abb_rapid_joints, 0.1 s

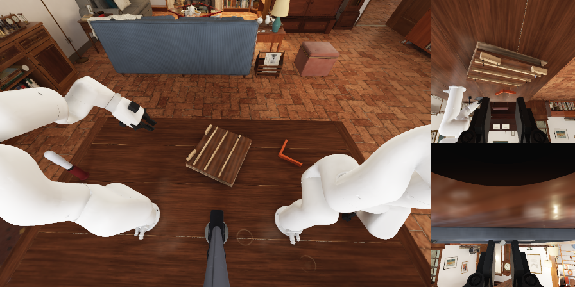R joints -103 4 16 161 111 42 -163, 187 -657 31, 66 -39 -64, 50 86 0, 18. L joints 24 -20 -42 134 26 74 65, 414 328 250, 0 -64 -77, 100 0 0, 30. Camera -87 2 799, 59 2 -81, 3 -100 0
T_ROB_R: MoveAbsJ [-102.5,4.4,16.0,161.2,111.5,42.2,-162.8], vmax, fine, tool0;
T_ROB_R: g_MoveTo 17.5;
T_ROB_L: MoveAbsJ [23.7,-19.8,-42.0,134.1,26.1,74.5,64.6], vmax, fine, tool0;
T_ROB_L: g_MoveTo 29.6;

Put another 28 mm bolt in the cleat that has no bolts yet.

T_ROB_R: MoveAbsJ [-102.5,4.8,15.9,161.2,111.8,42.2,-163.4], vmax, fine, tool0;
T_ROB_R: g_MoveTo 7.5;
